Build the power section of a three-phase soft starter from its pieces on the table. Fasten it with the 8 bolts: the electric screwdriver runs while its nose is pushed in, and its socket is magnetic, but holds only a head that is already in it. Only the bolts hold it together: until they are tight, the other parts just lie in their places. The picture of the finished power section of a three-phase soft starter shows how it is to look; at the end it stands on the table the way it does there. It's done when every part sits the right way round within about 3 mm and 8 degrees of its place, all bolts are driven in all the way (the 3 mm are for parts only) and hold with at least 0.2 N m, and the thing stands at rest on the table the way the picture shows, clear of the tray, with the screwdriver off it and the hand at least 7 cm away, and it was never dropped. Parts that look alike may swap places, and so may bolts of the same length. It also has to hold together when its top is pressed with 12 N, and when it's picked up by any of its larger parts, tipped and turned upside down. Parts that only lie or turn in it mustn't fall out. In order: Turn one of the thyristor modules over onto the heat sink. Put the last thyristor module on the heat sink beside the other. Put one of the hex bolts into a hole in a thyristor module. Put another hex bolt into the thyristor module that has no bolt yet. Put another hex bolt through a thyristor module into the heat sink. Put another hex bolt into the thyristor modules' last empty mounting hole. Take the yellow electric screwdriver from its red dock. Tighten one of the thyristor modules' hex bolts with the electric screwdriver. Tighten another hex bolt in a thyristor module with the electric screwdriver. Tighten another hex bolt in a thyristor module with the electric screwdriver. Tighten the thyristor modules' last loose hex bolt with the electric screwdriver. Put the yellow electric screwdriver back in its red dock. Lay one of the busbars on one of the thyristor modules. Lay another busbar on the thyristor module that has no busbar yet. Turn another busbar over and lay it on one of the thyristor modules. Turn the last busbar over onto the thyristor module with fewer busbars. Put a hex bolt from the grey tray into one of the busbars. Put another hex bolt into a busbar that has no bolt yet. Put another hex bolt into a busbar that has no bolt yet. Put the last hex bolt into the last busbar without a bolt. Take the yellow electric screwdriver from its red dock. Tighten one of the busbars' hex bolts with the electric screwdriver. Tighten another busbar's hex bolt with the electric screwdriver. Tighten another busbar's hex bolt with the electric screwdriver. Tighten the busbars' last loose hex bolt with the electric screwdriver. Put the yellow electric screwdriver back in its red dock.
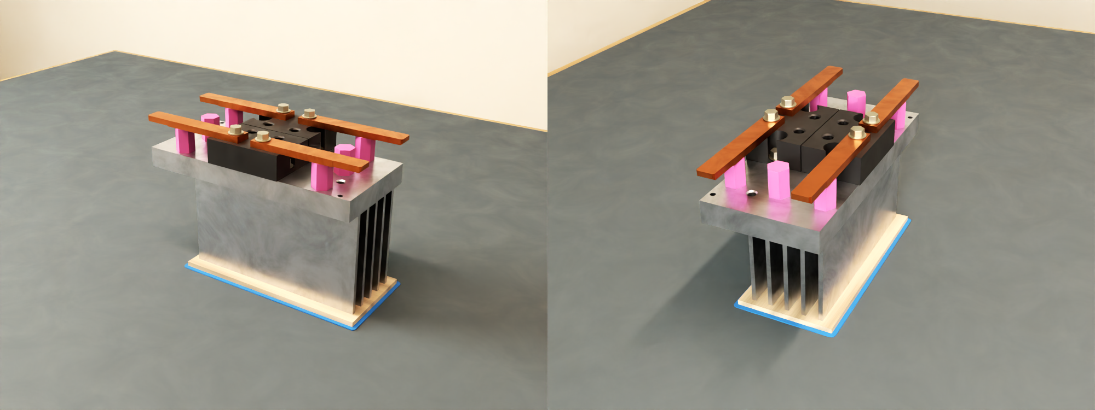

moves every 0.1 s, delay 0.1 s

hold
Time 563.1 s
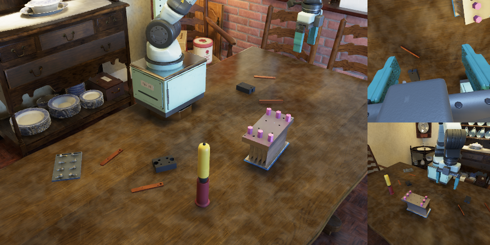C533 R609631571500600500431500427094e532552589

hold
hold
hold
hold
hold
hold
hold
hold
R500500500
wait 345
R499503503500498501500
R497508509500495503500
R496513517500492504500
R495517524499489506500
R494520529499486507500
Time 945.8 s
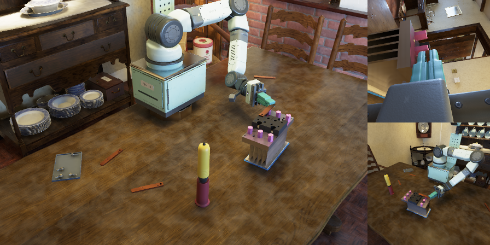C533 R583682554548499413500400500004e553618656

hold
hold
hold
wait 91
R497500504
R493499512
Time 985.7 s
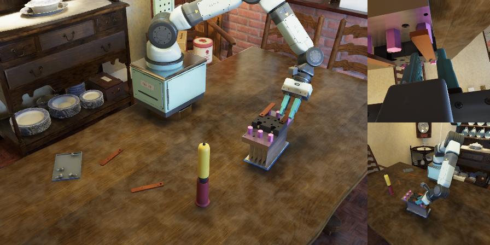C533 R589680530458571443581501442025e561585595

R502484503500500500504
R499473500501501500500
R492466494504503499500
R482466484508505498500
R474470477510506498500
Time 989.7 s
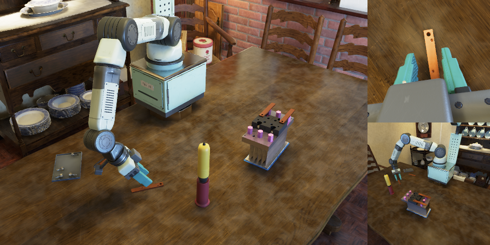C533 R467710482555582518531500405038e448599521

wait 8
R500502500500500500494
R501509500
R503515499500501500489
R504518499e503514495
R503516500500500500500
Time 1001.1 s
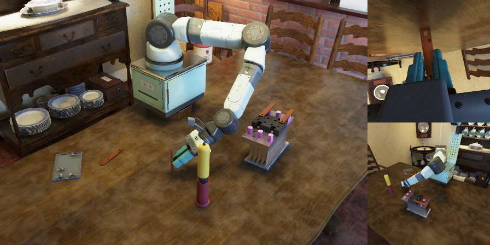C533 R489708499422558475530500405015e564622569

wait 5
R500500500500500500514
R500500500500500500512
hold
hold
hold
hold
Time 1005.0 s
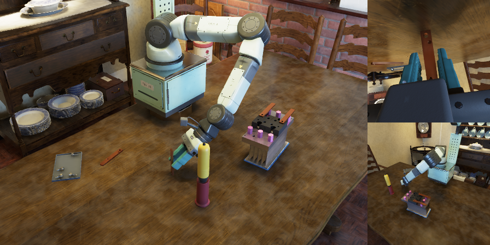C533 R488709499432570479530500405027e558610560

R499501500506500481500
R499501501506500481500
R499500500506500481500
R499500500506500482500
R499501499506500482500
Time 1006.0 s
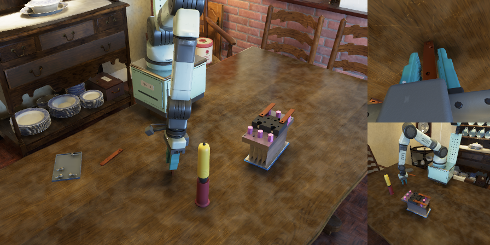C533 R487710499491600498530501405027e496575528

R500501500506500481500
R500501500506500481500e436513497
R500501501506500481500
R499501501506500481500
R499501501506500482500
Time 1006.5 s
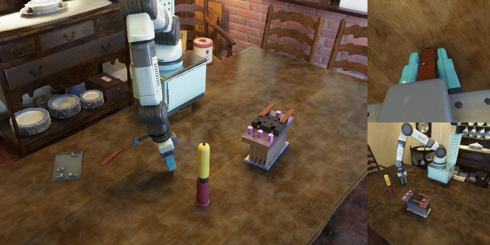C533 R487710499524597508531500405027e462579526

R500501500506500483500
R499500500505500486500
R499500500503500490500
R499500500502500494500
hold
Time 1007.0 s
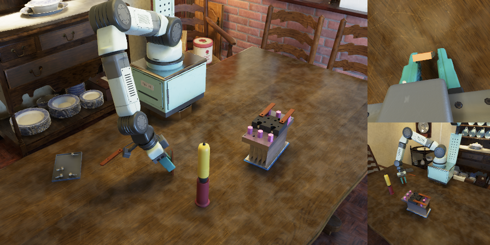C533 R486710499548586516531501405027e442589527

hold
R500500500500500500473
hold
hold
hold
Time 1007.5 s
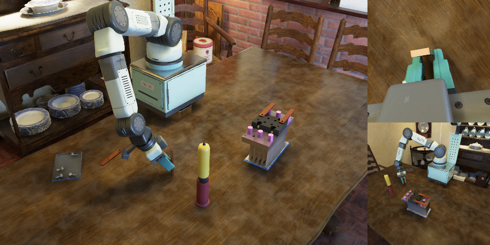C533 R486710499551585517531500405016e440590527

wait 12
R500499500
R500492501
R500481501500501500500
R505470501503504500500
R511463501507508500500
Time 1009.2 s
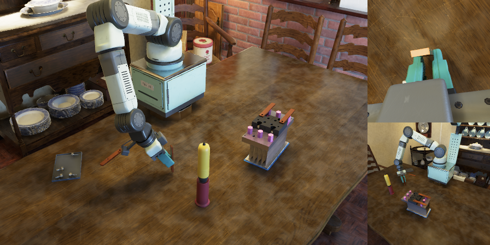C533 R486705499551585516530501404015e441587529

R517468503511511501500
R519477504512513501500
R520485505513514501500
R520488505513514501500
R520491505514514502500
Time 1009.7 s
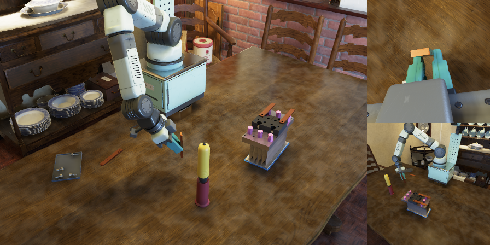C533 R495692501553582522508521402015e448577531

R520492505514514502500
R520492505514514502500
R519492506514514503500
R518492505514513504500
R519492505514512503500
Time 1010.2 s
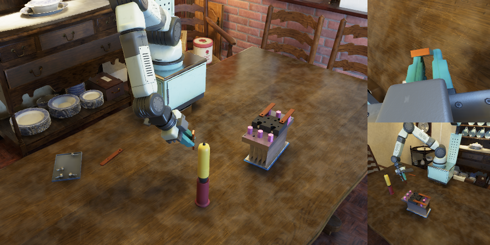C533 R505688504556578528482544412015e457574530

R519493506514513503500
R519493507514513504500
R519493506514512505500
R520493504515512505500
R520493504515512505500
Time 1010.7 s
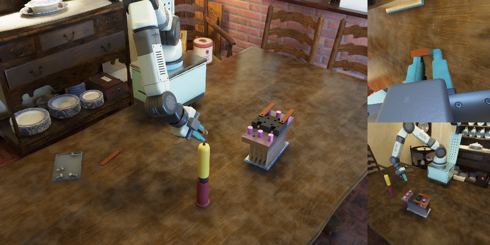C533 R516684507557574535460562433015e466573529

R519493505515512505500
R518492506514511506500
R518492506514511506500
R518492506515511506500
R517493506515511506500
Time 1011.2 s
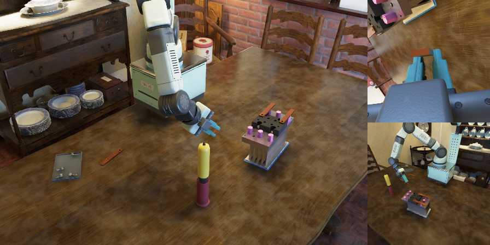C533 R525680509557570542441571462015e475572529

R518493507515511507500
R518492506514511508500
R518492506514510508500
R519492506515510508500
R518493506515510508500
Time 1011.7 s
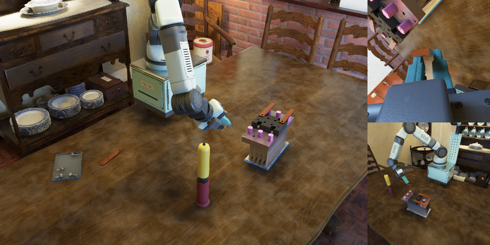C533 R535676513557566549427568494015e483572529

R518493506515509509500
R517493506514509509500
R518492507514509510500
R517492507515509510500
R517492507514509510500
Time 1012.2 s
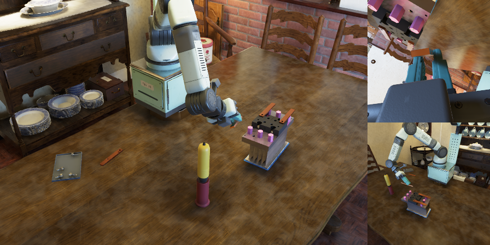C533 R544672516555561557418552523015e492572530

R517493507514509510500
R518493507514508511500
R518493506514508511500
R517492506514508511500
R517494506513508511500
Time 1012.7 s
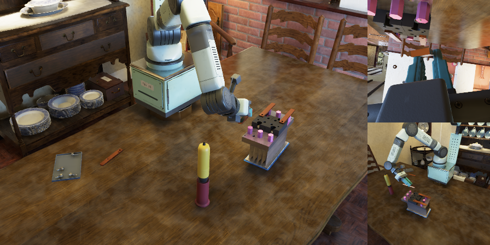C533 R553668520553556564415526547015e500573531

R517498507513507512500
R514509506511506510500
R511520504508504507500
R506525503505502504500
R502522501
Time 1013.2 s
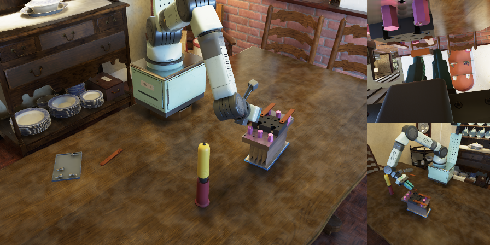C533 R561673522550552569418501558015e507579530

R500514500
hold
hold
hold
hold
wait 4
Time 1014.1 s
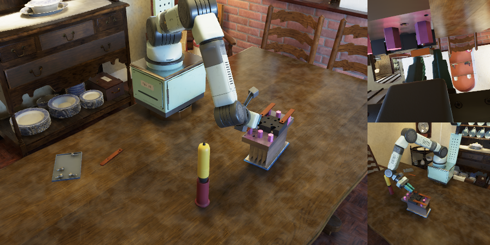C533 R561678523550552569419500558015e508583527

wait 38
R500501500
R500502500500501500500
R500504500499501500500
R500504500499501500500
R500504500
R500503499
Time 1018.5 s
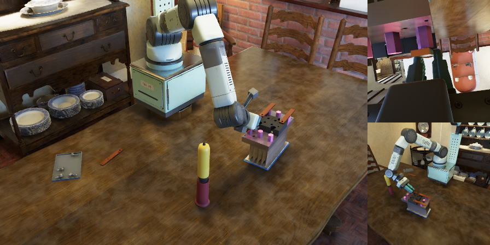C533 R561679523550553568419501559015e508583527

R500503499
R499504499
R500500500
hold
hold
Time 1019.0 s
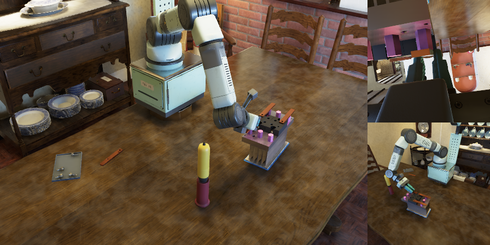C533 R561679523550553568419501559015e508584527

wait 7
R501500499
hold
R501501499
R501501500
R501501501
R500501501
R499501501
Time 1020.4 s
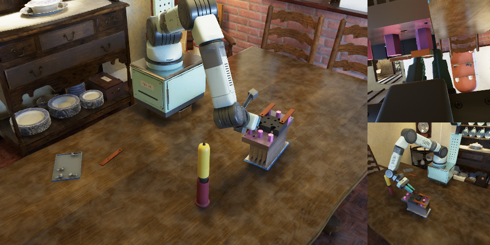C533 R561680523550553568419501559015e508584527

hold
R499500500
R499500499
R500500498
hold
R501500498
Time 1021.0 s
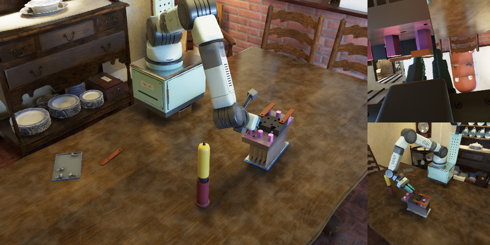C533 R560680523550553568419501559015e508584527

R501500499
hold
R500500500
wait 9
R500501500
R500502500
R500503500
R500504500
R500500500
hold
hold
hold
hold
hold
hold
hold
hold
R500500500500500500515
R500500500500500500510
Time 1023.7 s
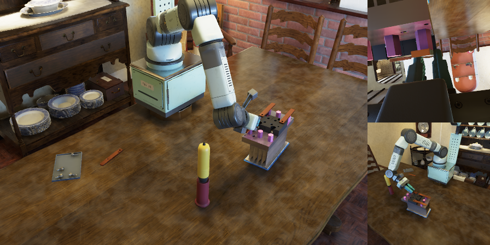C533 R561680523551553568419501559015e508584527

hold
hold
hold
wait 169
R499494499
R498485496500500500504
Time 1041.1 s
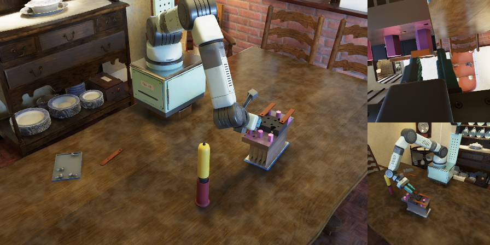C533 R561680523551553568419501559025e508584527

R492475492499500500500
R484467488497501500500
R474465484495501501500
R467469481494501501500
R461476480493501502500
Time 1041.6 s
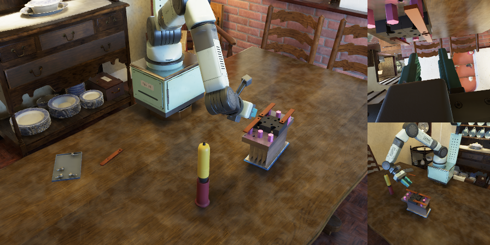C533 R552665517551557565420503560029e503574531

R457481480493501502500
R453485481493501503500
R450489483493501503500
R449493486494500503500
R448497487495500503504
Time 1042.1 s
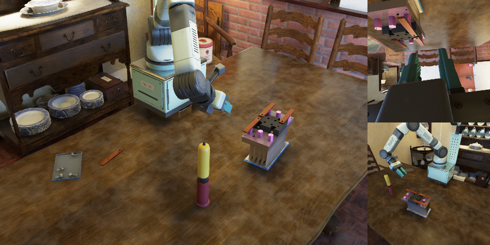C533 R529657507550567556421508561029e493565536

R447501489495499504500
R446505492496499504500
R449508495497499504500
R449510496497500503500
R450511498498499503500
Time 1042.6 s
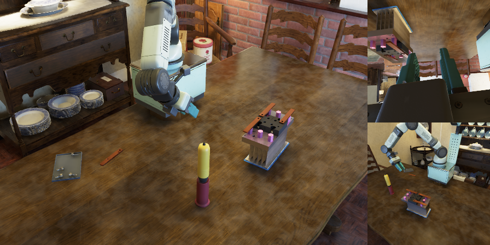C533 R501658503545573551420507560033e483563536

R447512501498499504500
R447513503499499503500
R448513505500499503505
R449515507501498503500
R450517510
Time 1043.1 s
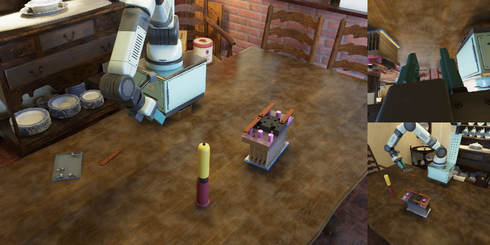C533 R474665504540577550419504558033e473566533

R453520511502499501500
R454522513502499501500
R457525515502499501500
R460528516503499500500
R463531517503499500500
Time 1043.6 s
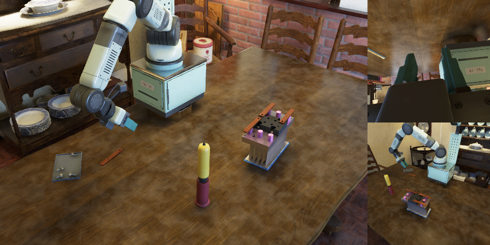C533 R450676511538576553418501557038e461574529

R465533518503499499500
R466536518503499499500
R470539518503500499500
R476541516502500499500
R484541512501500499500
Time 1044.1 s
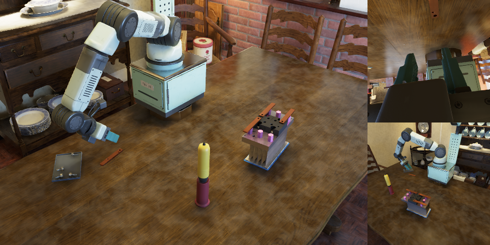C533 R432695520540571558417500556038e448590524

R492536508
R498528504
R501517501
hold
hold
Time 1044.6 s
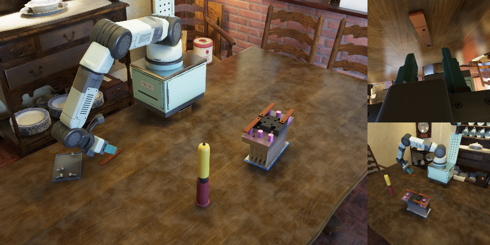C533 R429710523540571558417500556038e443603522

hold
hold
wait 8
R501502500501500500494
R502509501
R503516502500499500489
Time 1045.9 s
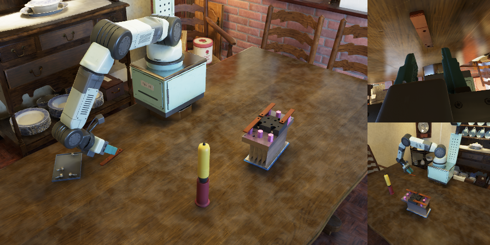C533 R430710523540570559417500556038e443604522

R503519503
R502516503
R501509502
hold
hold
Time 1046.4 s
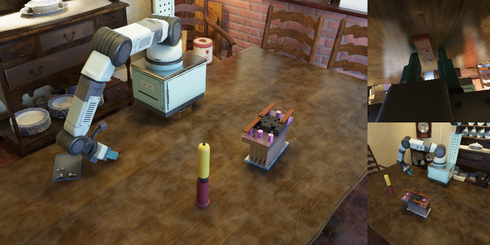C533 R431717524539570559417500555027e442609521

R499500500500500500473
hold
R500500500
hold
hold
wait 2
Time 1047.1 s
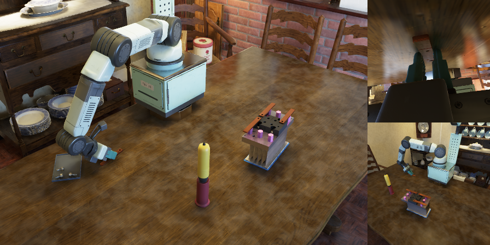C533 R431717524539571559417500555015e442609521

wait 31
R500494500
R501485500499500500500
R501480498495498498500
R502480495490495495500
R503485494486493494500
R504491494485492493500
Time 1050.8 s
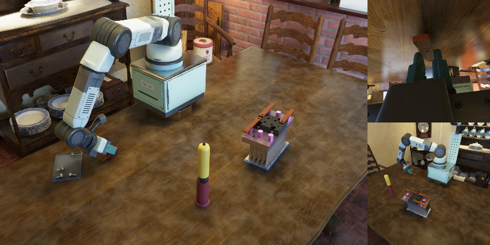C533 R431711523540574555415507552015e442601523

R504496495484492493500
R504498495484492494500
R503498494484492494500
R504498494485491494500
R504498494484491495500
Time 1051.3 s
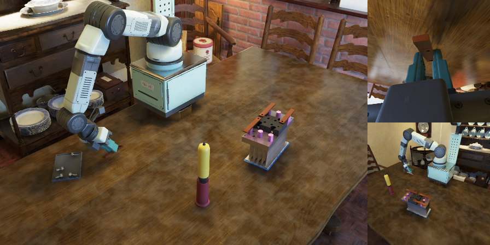C533 R433708520542582539411530534015e438590529

R504498494483491495500
R503498495484491496500
R504498495484491496500
R504498494484491496500
R503498493484491496500
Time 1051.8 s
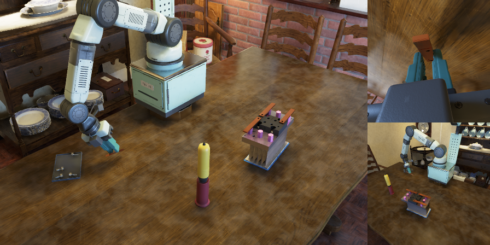C533 R435707517544587521410543508015e431584537

R503497493484491497500
R504497494484491497500
R504497494483490498500
R504497494483490498500
R504497494483491498500
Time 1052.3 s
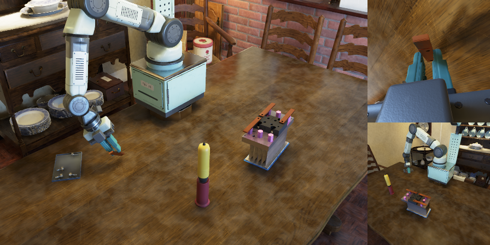C533 R437706514547588502414546479015e422581546

R504497494484491499500
R504497495483491499500
R504496495483491499500
R503496494483491500500
R504497494483491500500
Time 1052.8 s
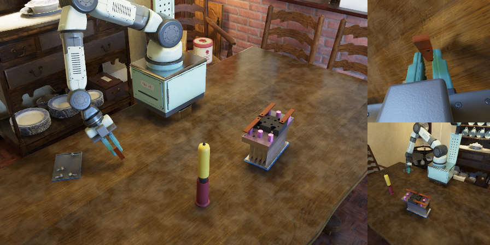C533 R439705511550585484421537451015e411582558

R503497494483491500500
R504496494483492500500
R504496494483492501500
R504497495483492502500
R504499495484492502500
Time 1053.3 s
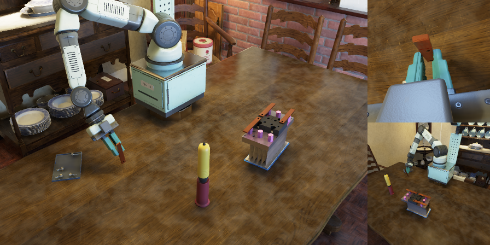C533 R441703508553578467430518431015e400589571

R502502495485494501500
R502508497489496501500
R501514499495498501500
R501513500
hold
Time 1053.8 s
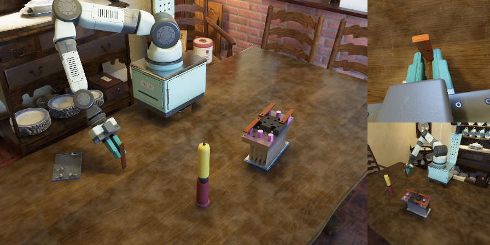C533 R443706506555571456437500422015e393601581

hold
hold
hold
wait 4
R499501500
R499502500
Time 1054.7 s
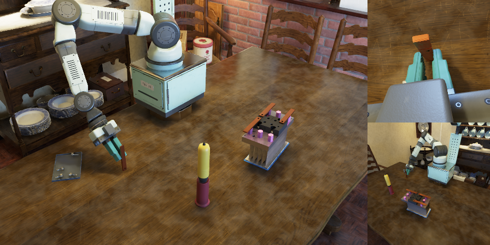C533 R443707506555571456437500422015e393603580

R500503500
R500503500
R500500500
hold
hold
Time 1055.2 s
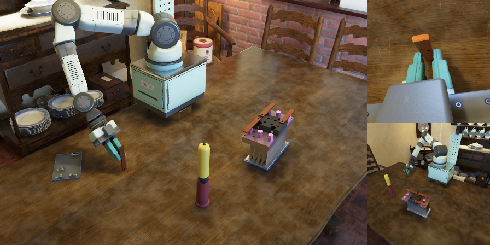C533 R443708506555571456437500422015e392604581

hold
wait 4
R500500500500500500514
R500500500500500500512
hold
hold
